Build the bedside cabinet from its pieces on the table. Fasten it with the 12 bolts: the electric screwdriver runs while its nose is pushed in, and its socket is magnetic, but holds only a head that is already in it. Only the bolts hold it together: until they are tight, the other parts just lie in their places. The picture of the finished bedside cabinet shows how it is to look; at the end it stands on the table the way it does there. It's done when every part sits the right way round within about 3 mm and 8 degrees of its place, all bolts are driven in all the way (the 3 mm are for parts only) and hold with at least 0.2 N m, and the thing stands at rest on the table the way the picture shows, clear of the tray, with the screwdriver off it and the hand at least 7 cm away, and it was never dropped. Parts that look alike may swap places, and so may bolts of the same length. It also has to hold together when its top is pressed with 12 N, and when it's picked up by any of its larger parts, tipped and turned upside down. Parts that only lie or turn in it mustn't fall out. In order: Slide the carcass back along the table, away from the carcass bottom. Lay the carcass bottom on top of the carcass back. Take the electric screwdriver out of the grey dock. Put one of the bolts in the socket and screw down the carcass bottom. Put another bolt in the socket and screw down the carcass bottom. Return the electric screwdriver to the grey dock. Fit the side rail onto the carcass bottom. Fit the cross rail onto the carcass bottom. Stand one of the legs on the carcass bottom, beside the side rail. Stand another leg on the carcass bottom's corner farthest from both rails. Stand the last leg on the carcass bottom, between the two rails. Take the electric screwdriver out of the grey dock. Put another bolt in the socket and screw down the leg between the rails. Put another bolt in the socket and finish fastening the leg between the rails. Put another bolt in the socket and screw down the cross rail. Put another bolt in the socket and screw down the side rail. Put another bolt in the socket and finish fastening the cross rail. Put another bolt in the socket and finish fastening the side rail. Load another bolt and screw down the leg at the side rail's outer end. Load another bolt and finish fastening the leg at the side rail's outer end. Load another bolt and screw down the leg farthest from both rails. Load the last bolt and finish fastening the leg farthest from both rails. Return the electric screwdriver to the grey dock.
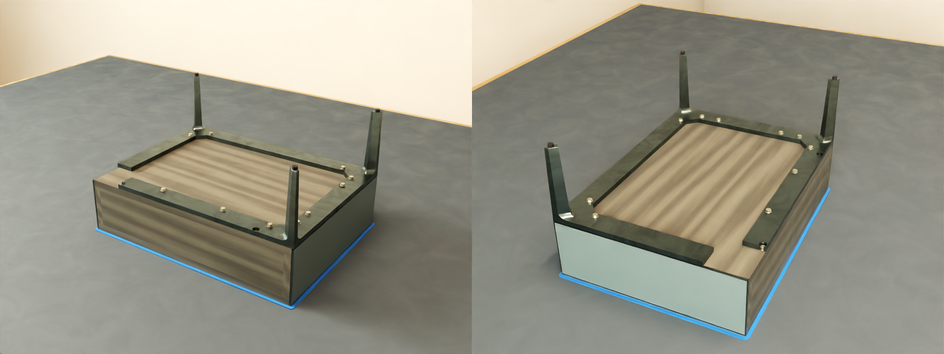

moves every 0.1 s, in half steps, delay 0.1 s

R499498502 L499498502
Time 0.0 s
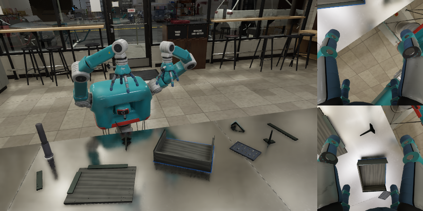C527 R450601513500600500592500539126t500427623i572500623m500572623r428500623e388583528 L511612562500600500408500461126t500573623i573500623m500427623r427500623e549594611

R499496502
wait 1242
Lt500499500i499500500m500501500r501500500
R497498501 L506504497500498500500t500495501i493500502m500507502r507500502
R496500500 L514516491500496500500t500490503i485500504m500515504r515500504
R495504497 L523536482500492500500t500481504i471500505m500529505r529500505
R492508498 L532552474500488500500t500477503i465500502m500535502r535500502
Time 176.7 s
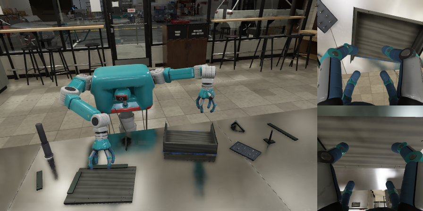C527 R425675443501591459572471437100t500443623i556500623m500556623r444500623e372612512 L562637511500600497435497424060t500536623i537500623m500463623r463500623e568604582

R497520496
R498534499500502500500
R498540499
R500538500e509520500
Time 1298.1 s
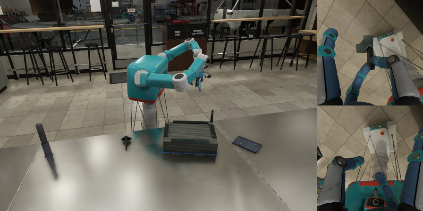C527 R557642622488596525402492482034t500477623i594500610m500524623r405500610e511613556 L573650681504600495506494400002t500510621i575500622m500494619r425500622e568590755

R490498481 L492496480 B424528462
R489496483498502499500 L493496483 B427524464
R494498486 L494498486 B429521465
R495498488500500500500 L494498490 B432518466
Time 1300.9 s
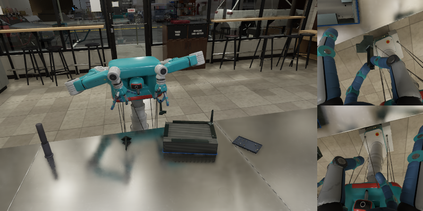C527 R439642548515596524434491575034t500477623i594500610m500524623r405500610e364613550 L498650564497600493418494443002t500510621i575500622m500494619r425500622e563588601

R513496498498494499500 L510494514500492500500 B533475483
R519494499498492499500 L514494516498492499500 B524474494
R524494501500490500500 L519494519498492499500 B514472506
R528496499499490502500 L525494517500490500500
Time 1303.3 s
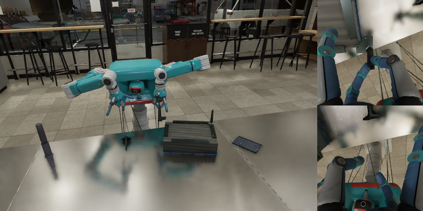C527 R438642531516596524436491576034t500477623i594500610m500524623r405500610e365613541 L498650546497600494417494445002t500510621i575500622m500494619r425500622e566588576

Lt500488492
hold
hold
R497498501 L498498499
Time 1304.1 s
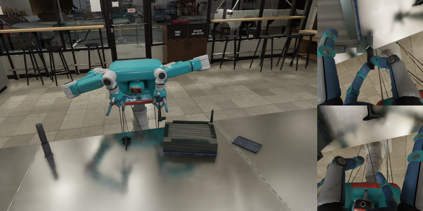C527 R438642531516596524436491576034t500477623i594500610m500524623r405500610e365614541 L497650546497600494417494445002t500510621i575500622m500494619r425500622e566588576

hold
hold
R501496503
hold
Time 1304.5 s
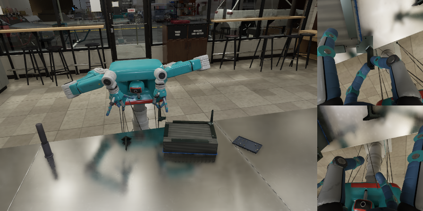C527 R438642531516596524436491576034t500477623i594500610m500524623r405500610e365614541 L497650546497600493417494445002t500510621i575500622m500494619r425500622e566588576

hold
hold
hold
hold
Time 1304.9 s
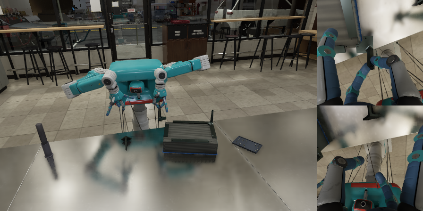C527 R438642531516596524436491576034t500477623i594500610m500524623r405500610e365613540 L497650546497600493417494445002t500510621i575500622m500494619r425500622e566588576

hold
hold
hold
hold
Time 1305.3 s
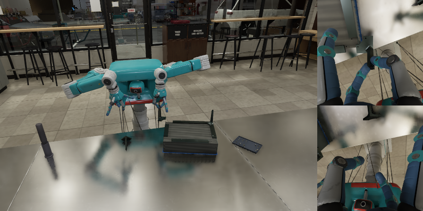C527 R438642531516596524436491576034t500477623i594500610m500524623r405500610e365613540 L498650546497600493417494445002t500510621i575500622m500494619r425500622e566588576

hold
hold
hold
hold
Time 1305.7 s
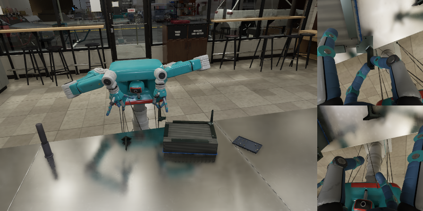C527 R438642531516596524436491576034t500477623i594500610m500524623r405500610e365613540 L498650546497600493417494445002t500510621i575500622m500494619r425500622e566588576

hold
hold
hold
hold
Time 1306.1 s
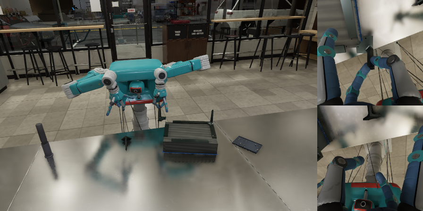C527 R438642531516596524436491576034t500477623i594500610m500524623r405500610e365613540 L497650546497600493417494445002t500510621i575500622m500494619r425500622e566588576

hold
hold
hold
hold
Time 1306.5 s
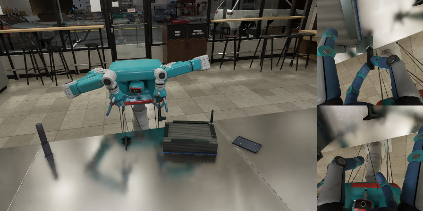C527 R438642531516596524436491576034t500477623i594500610m500524623r405500610e365613540 L498650546497600493417494445002t500510621i575500622m500494619r425500622e566588576

L507496504
L518492505500498500500
L534484509500494500500
L545480512498494499500
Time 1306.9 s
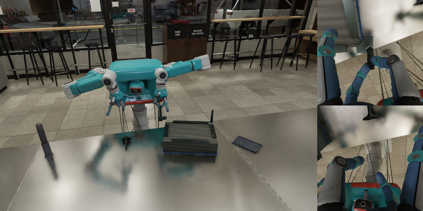C527 R438642531516596524436491576034t500477623i594500610m500524623r405500610e365613540 L500649546497600493418494444002t500510621i575500622m500494619r425500622e570588579

L541488512499494497500
L527500509
L512510506
L504510505
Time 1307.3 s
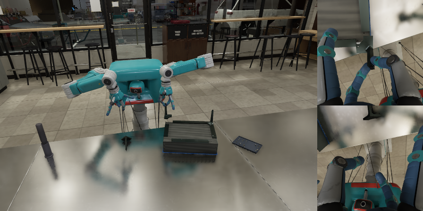C527 R438642531516596524436491576034t500477623i594500610m500524623r405500610e365614540 L508648548498600493420494441002t500510621i575500622m500494619r425500622e574588583

L500504504
hold
L499498502
hold
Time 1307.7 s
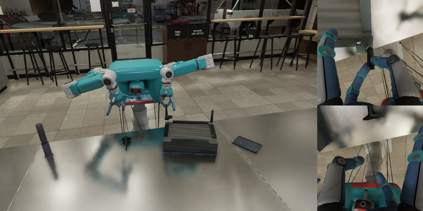C527 R438642531516596524436491576034t500477623i594500610m500524623r405500610e365613540 L508649549498600493420494441002t500510621i575500622m500494619r425500622e574588583

hold
hold
hold
hold
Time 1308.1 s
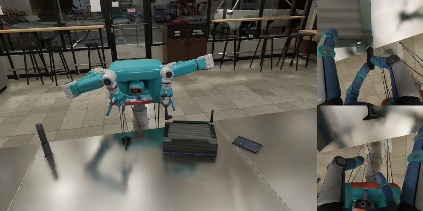C527 R438642531515596524436491576034t500477623i594500610m500524623r405500610e365613540 L508650549498600493420494441002t500510621i575500622m500494619r425500622e574588583

hold
hold
hold
hold
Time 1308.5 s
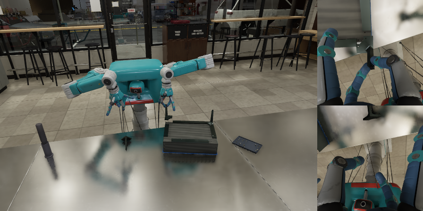C527 R438642531516596524436491576034t500477623i594500610m500524623r405500610e365613540 L508650549498600493420494441002t500510621i575500622m500494619r425500622e574588583

hold
hold
hold
hold
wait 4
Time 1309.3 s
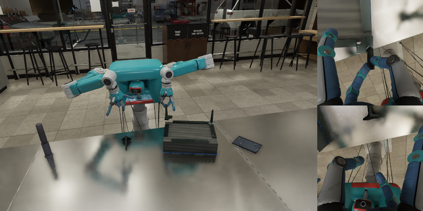C527 R438642531515596524436491576034t500477623i594500610m500524623r405500610e365613540 L508650549498600493420494441002t500510621i575500622m500494619r425500622e574588583

hold
hold
hold
hold
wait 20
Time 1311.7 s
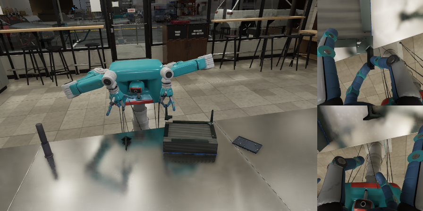C527 R438642531516596524436491576034t500477623i594500610m500524623r405500610e365613540 L508650549498600493420494441002t500510621i575500622m500494619r425500622e574588583

hold
hold
hold
hold
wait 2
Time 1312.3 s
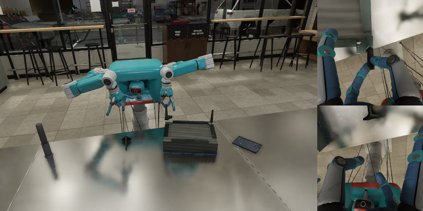C527 R438642531516596524436491576034t500477623i594500610m500524623r405500610e365613540 L508650549498600493420494441002t500510621i575500622m500494619r425500622e574588583

hold
hold
hold
hold
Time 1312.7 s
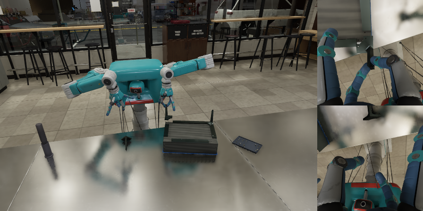C527 R438642531516596524436491576034t500477623i594500610m500524623r405500610e365613540 L508650549498600493420494441002t500510621i575500622m500494619r425500622e574588583

Lt500488493
hold
hold
hold
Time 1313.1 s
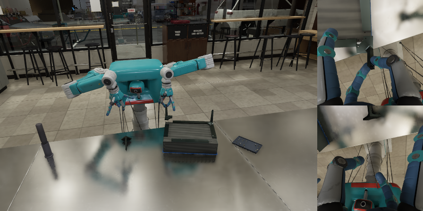C527 R438642531516596524436491576034t500477623i594500610m500524623r405500610e365613540 L508650549498600493420494441002t500510621i575500622m500494619r425500622e574588583

Lt500488492
hold
hold
hold
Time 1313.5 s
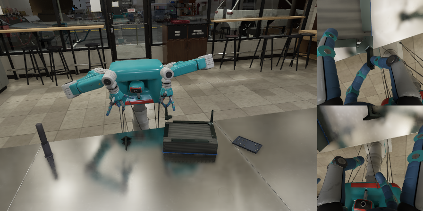C527 R438642531516596524436491576034t500477623i594500610m500524623r405500610e365613540 L508650549498600493420494441002t500510621i575500622m500494619r425500622e574588583

hold
hold
hold
hold
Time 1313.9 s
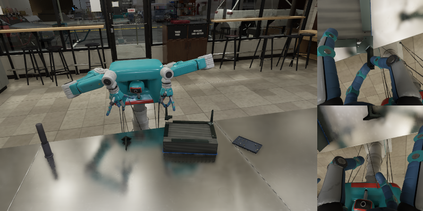C527 R438642531516596524436491576034t500477623i594500610m500524623r405500610e365613540 L508650549498600493420494441002t500510621i575500622m500494619r425500622e574588583

hold
hold
hold
hold
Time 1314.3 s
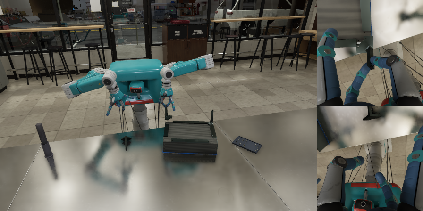C527 R438642531516596524436491576034t500477623i594500610m500524623r405500610e365613540 L508650549498600493420494441002t500510621i575500622m500494619r425500622e574588583

hold
hold
hold
hold
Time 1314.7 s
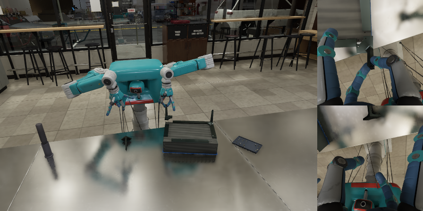C527 R438642531516596524436491576034t500477623i594500610m500524623r405500610e365613540 L508650549498600493420494441002t500510621i575500622m500494619r425500622e574588583

hold
hold
hold
hold
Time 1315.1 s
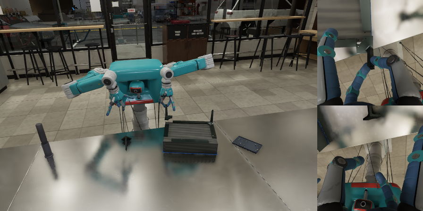C527 R438642531516596524436491576034t500477623i594500610m500524623r405500610e365613540 L508650549498600493420494441002t500510621i575500622m500494619r425500622e574588583

hold
hold
hold
hold
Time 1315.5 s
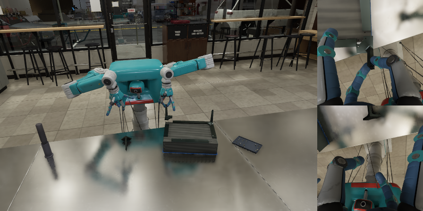C527 R438642531516596524436491576034t500477623i594500610m500524623r405500610e365613540 L508650549498600493420494441002t500510621i575500622m500494619r425500622e574588583

hold
hold
hold
hold
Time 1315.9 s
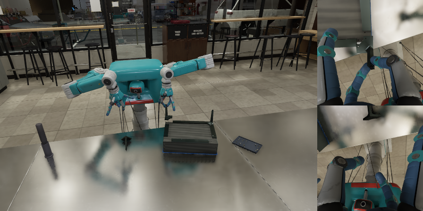C527 R438642531516596524436491576034t500477623i594500610m500524623r405500610e365613540 L508650549498600493420494441002t500510621i575500622m500494619r425500622e574588583

hold
hold
hold
hold
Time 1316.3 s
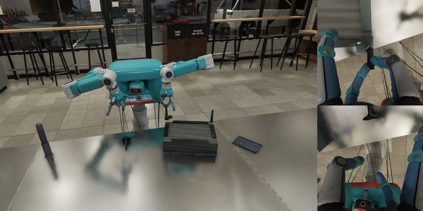C527 R438642531516596524436491576034t500477623i594500610m500524623r405500610e365613540 L508650549498600493420494441002t500510621i575500622m500494619r425500622e574588583

hold
hold
hold
hold
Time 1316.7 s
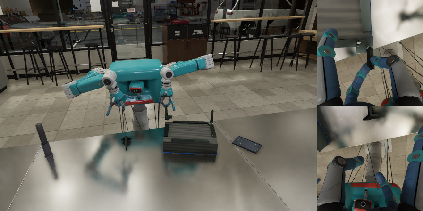C527 R438642531516596524436491576034t500477623i594500610m500524623r405500610e365613540 L508650549498600493420494441002t500510621i575500622m500494619r425500622e574588583

hold
hold
hold
hold
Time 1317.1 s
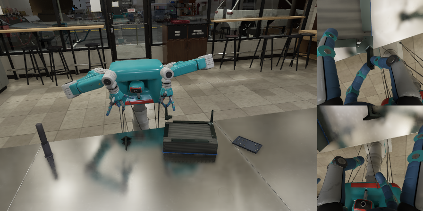C527 R438642531516596524436491576034t500477623i594500610m500524623r405500610e365613540 L508650549498600493420494441002t500510621i575500622m500494619r425500622e574588583

hold
hold
hold
hold
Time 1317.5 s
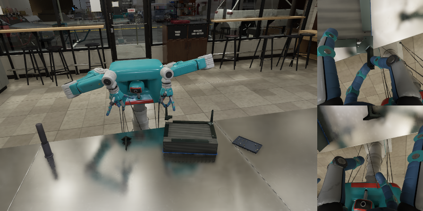C527 R438642531516596524436491576034t500477623i594500610m500524623r405500610e365613540 L508650549498600493420494441002t500510621i575500622m500494619r425500622e574588583

hold
hold
hold
hold
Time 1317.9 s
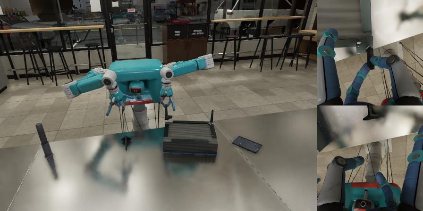C527 R438642531516596524436491576034t500477623i594500610m500524623r405500610e365613540 L508650549498600493420494441002t500510621i575500622m500494619r425500622e574588583

hold
hold
hold
hold
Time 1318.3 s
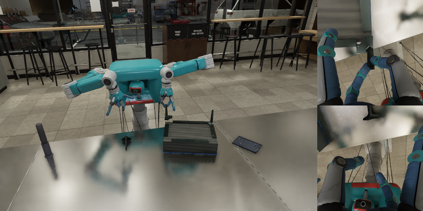C527 R438642531516596524436491576034t500477623i594500610m500524623r405500610e365613540 L508650549498600493420494441002t500510621i575500622m500494619r425500622e574588583

hold
hold
hold
hold
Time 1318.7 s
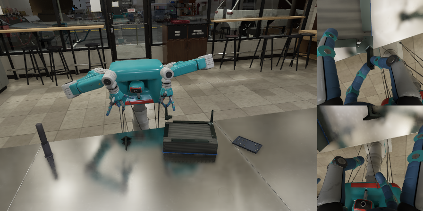C527 R438642531516596524436491576034t500477623i594500610m500524623r405500610e365613540 L508650549498600493420494441002t500510621i575500622m500494619r425500622e574588583

hold
hold
hold
hold
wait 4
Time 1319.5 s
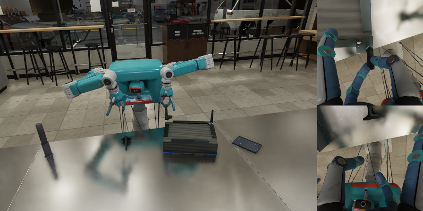C527 R438642531516596524436491576034t500477623i594500610m500524623r405500610e365613540 L508650549498600493420494441002t500510621i575500622m500494619r425500622e574588583

hold
hold
hold
hold
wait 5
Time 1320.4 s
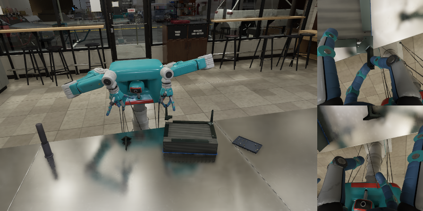C527 R438642531516596524436491576034t500477623i594500610m500524623r405500610e365613540 L508650549498600493420494441002t500510621i575500622m500494619r425500622e574588583

hold
hold
hold
hold
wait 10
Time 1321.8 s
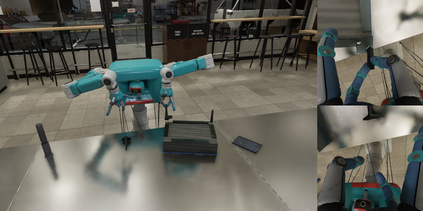C527 R438642531516596524436491576034t500477623i594500610m500524623r405500610e365613540 L508650549498600493420494441002t500510621i575500622m500494619r425500622e574588583

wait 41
L499500502
L499502502497500501500
L500508500496498500500
L500512500493498501500
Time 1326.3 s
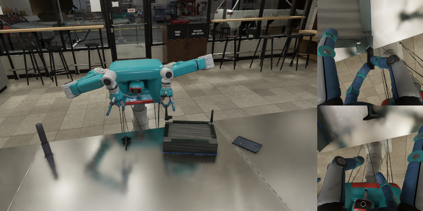C527 R438642531516596524436491576034t500477623i594500610m500524623r405500610e365613540 L508650549498600492420494441002t500510621i575500622m500494619r425500622e575589583

L497514501493498501500
L499514502493498501500
L499512502494500499500
L499508502496500500500m500515490
